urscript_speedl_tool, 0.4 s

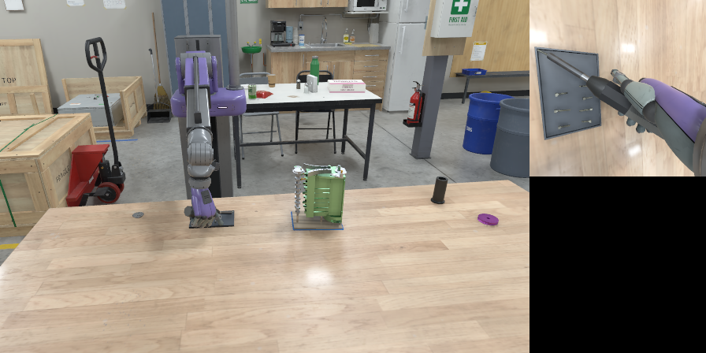R -227 623 1015, -53 81 23, 59 55 -59, 0, tips 65 96 79, 21 43 88, 5 34 81, -11 30 76, -27 37 72. Base. Camera 659, -1 42 91, 100 1 0

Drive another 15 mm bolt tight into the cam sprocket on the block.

speedl(in_tool([-0.001, 0.005, -0.004, -0.13, -0.03, -0.03]), a=5)
rq_move(255)
set_thumb([0.000, 0.000, 0.000])
set_index([0.000, 0.000, 0.000])
set_middle([0.000, 0.000, 0.000])
set_ring([0.000, 0.000, 0.000])
set_little([0.000, 0.000, 0.000])
set_base([0.000, 0.000, 0.000])
